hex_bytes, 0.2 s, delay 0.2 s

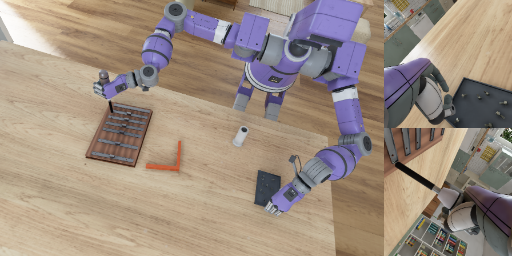R -290 731 699, -91 16 39, -38 9 -92, 0, tips 35 62 103, 20 36 70, 5 35 69, -9 32 64. L 412 880 302, -4 100 -3, 77 5 64, 1, tips 18 -35 106, 18 -59 108, 6 -44 74, -10 -40 66. Base. Camera 902, 11 81 58, 99 -13 0

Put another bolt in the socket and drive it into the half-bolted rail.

8008008007FA7F1806FFF800800800800800800800800800800800800800800800800800800FD4800800800800800800800800800800800800800800800
